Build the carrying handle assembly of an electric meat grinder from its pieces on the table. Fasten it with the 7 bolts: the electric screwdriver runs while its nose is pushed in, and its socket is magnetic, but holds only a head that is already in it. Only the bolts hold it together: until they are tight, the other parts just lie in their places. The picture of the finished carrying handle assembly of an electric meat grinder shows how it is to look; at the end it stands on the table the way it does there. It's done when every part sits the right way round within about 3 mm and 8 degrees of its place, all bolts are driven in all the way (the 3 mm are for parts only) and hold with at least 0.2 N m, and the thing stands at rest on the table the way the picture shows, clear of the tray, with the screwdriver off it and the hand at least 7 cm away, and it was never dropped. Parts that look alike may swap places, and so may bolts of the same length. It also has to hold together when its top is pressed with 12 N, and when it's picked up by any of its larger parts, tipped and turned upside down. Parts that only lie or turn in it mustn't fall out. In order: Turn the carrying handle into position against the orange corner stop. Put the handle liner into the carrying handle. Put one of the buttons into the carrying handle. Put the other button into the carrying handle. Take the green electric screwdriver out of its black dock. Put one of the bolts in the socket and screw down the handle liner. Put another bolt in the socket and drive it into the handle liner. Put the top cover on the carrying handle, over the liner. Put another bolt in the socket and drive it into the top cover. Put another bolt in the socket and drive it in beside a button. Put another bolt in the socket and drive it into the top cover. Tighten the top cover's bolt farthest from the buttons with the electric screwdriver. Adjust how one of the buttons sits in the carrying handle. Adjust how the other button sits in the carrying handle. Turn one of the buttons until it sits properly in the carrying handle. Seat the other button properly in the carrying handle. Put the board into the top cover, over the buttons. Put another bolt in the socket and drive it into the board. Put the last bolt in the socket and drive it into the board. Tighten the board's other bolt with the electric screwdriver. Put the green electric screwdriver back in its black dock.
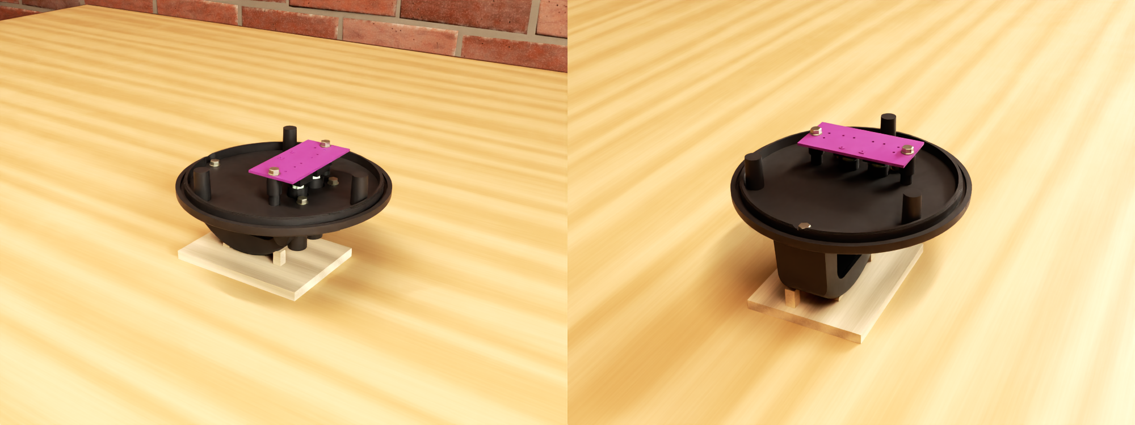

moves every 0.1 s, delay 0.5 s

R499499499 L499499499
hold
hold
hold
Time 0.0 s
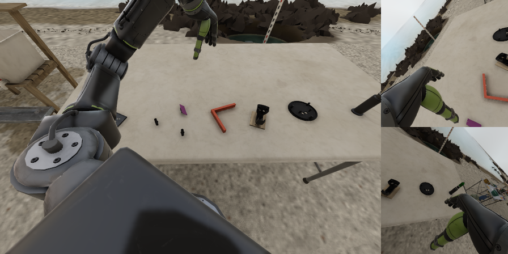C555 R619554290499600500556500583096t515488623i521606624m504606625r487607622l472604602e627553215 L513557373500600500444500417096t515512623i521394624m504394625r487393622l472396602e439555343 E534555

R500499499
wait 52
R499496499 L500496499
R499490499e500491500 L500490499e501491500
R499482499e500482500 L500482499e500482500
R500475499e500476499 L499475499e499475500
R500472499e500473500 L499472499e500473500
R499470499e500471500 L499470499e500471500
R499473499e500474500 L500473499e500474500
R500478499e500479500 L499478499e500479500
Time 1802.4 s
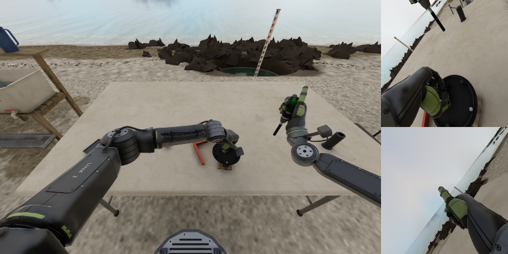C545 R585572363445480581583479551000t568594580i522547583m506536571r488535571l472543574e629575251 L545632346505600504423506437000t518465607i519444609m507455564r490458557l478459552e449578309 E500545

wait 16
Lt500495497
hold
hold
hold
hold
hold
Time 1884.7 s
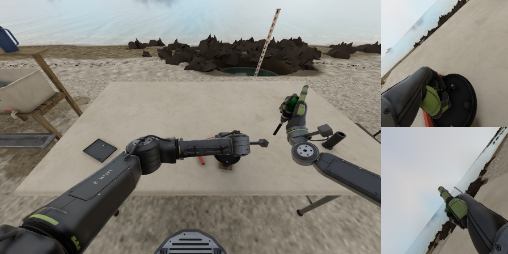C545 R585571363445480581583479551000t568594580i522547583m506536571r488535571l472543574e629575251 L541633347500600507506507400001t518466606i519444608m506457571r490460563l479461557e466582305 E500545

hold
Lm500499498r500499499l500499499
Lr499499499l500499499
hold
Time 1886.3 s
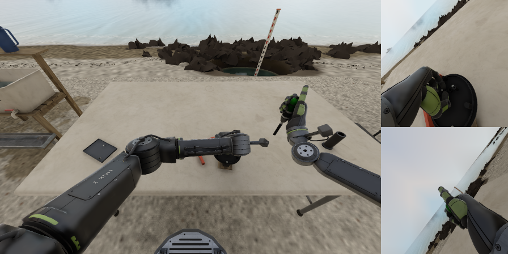C545 R585571363445480581583479551000t568594580i522547583m506536571r488535571l472543574e629575251 L541632347500600507506507400001t518466606i519444608m506455564r490458557l478459552e466582305 E500545

hold
hold
hold
hold
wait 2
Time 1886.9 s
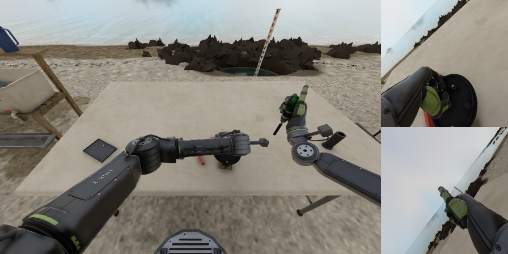C545 R585571363445480581583479551000t568594580i522547583m506536571r488535571l472543574e629575251 L541632347500600507506507400001t518466607i519444608m506455564r490458557l478459552e466582305 E500545

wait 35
L499498499500499500500
L499498499500498500500
L499499499500497500500
L499499499501497500500
L499498499501497500500t501496498
L498498499500497500500
L498499499500497500500
L499499499500497500500
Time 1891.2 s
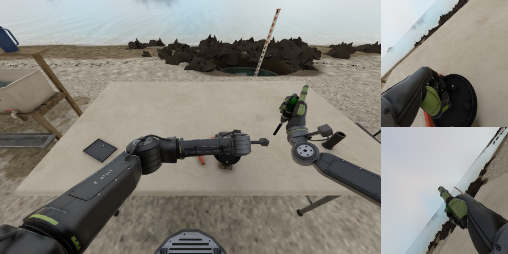C545 R585571363445480581583479551000t568594580i522547583m506536571r488535571l472543574e629575251 L541632347499600506508506401001t518466607i519444608m506455564r490458557l478459552e467582305 E500545

L500498499500497500500t500495498
L500498499500497500500
hold
hold
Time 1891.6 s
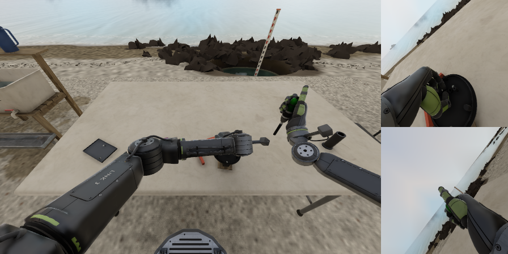C545 R585571363445480581583479551000t568594580i522547583m506536571r488535571l472543574e629575251 L541632347499600507513507401001t518466607i519444608m506455564r490458557l478459552e468582304 E500545

hold
hold
hold
hold
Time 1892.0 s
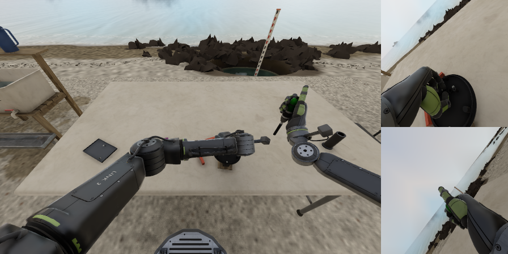C545 R585571363445480581583479551000t568594580i522547583m506536571r488535571l472543574e629575251 L541632347499600507516507402001t518466607i519444608m506455564r490458557l478459552e469582304 E500545

hold
hold
hold
hold
hold
hold
hold
hold
hold
hold
hold
Lt501495498
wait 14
Li501504498
hold
hold
hold
hold
hold
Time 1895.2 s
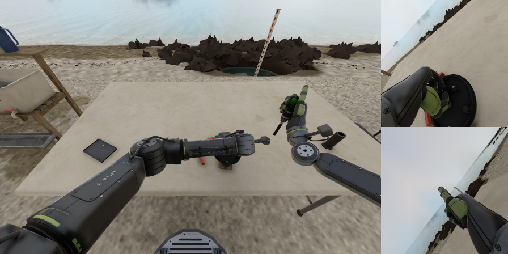C545 R585571363445480581583479551000t568594580i522547583m506536571r488535571l472543574e629575251 L541632347499600507516507402001t518466607i519444608m506455564r490458557l478459552e469582304 E500545

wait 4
L499498499500499500500
L499498499500498500500
L499498499500497500500
L498498499500497500500
L498498499501497499500
L499499499501497499500
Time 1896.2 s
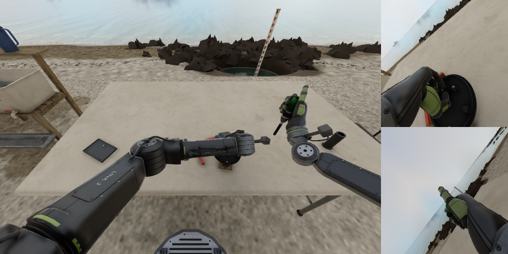C545 R585571363445480581583479551000t568594580i522547583m506536571r488535571l472543574e629575251 L541632347498600506517507402001t518465607i519444608m506455564r490458557l478459552e470582304 E500545

L499499499500497500500
L499499498500497500500
L499498498500497500500
L499498499500497500500
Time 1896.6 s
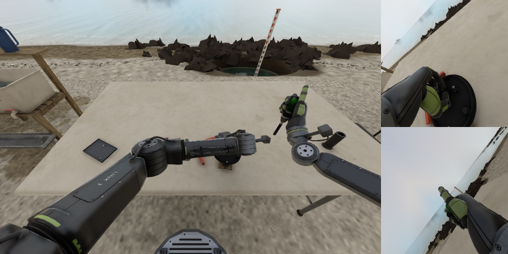C545 R585571363445480581583479551000t568594580i522547583m506536571r488535571l472543574e629575251 L541632347499600507521507402001t518465607i519444608m506455564r490458557l478459552e470583303 E500545

hold
hold
hold
hold
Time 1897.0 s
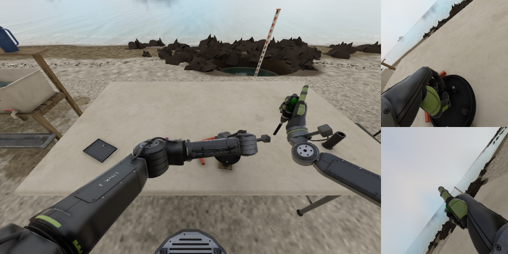C545 R585571363445480581583479551000t568594580i522547583m506536571r488535571l472543574e629575251 L541632347498600507526507404001t518465607i519444608m506455564r490458557l478459552e472583303 E500545

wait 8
Lt502495498
hold
hold
Lt501496498
hold
hold
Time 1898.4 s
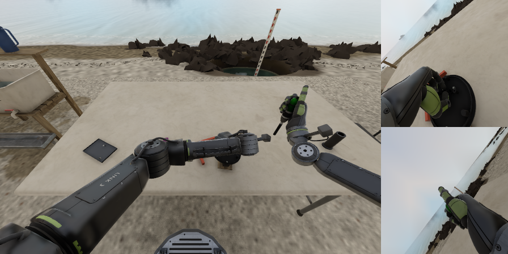C545 R585571363445480581583479551000t568594580i522547583m506536571r488535571l472543574e629575251 L541632347498600507527507404001t518465607i519444608m506455564r490458557l478459552e472583302 E500545

hold
hold
hold
hold
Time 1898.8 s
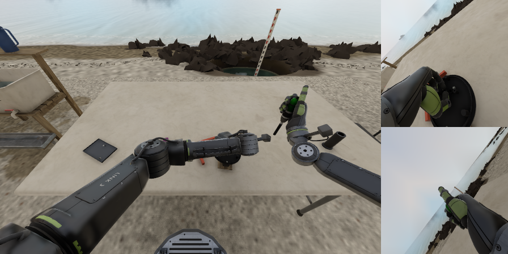C545 R585571363445480581583479551000t568594580i522547583m506536571r488535571l472543574e629575251 L541632347498600507527507404001t518465607i519444608m506455564r490458557l478459552e472583302 E500545

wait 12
L499499499
hold
hold
hold
hold
hold
hold
hold
L499498499500499500500
L499498499500498500500
L499499499500497500500
L499499498500497500500
L499499498500497500500
L499499499500497500500t500495497
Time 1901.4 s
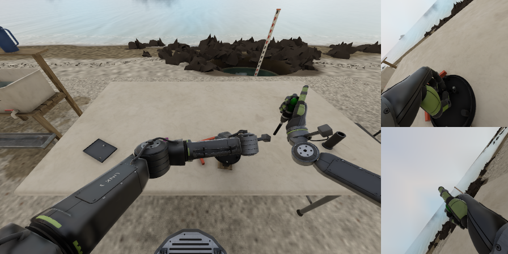C545 R585571363445480581583479551000t568594580i522547583m506536571r488535571l472543574e629575251 L541632347498600507527507404000t519465607i519444608m506455564r490458557l478459552e473583302 E500545

L499498499500497500500
L498498499500497500500
L498499499500497500500t500496498
L499498499501497500500e505496499
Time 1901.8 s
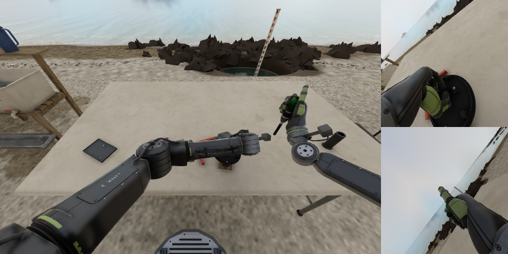C545 R585571363445480581583479551000t568594580i522547583m506536571r488535571l472543574e629575251 L541632347497600506532507405000t519465607i519444608m506455564r490458557l478459552e474583302 E500545

hold
L499498499500499500500
hold
hold
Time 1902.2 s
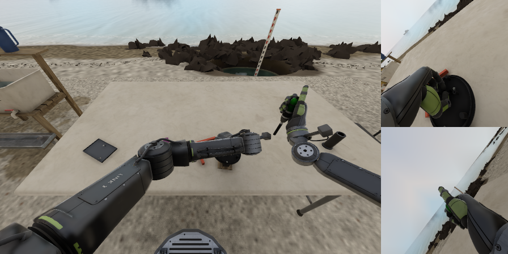C545 R585571363445480581583479551000t568594580i522547583m506536571r488535571l472543574e629575251 L540632347497600506536507407000t518465607i519444608m506455564r490458557l478459552e475583301 E500545

hold
hold
hold
hold
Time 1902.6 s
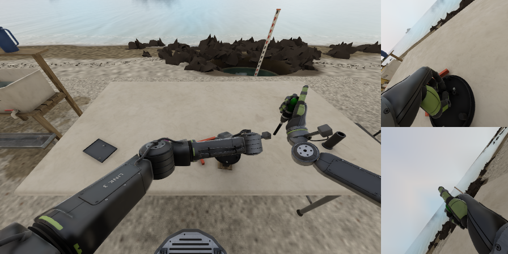C545 R585571363445480581583479551000t568594580i522547583m506536571r488535571l472543574e629575251 L540632347497600506538507408000t518465607i519444608m506455564r490458557l478459552e476582301 E500545

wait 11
Lt501495497
hold
hold
hold
hold
hold
hold
hold
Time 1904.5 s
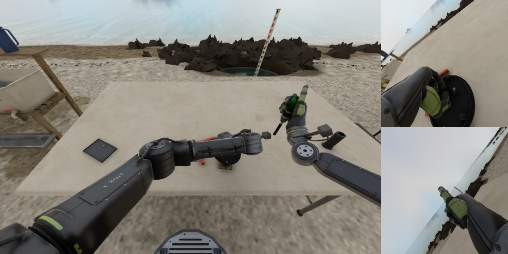C545 R585571363445480581583479551000t568594580i522547583m506536571r488535571l472543574e629575251 L540632347497600506538507408000t518465607i519444608m506455564r490458557l478459552e476582301 E500545

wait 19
L500499498
hold
L500498497
hold
hold
hold
hold
hold
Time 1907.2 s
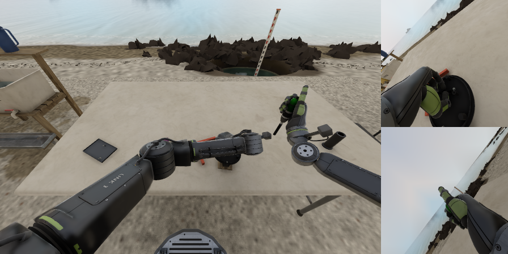C545 R585571363445480581583479551000t568594580i522547583m506536571r488535571l472543574e629575251 L541632346497600506538507408000t518465607i519444608m506455564r490458557l478459552e477582301 E500545

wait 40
L499499500
hold
hold
hold
L499499500
hold
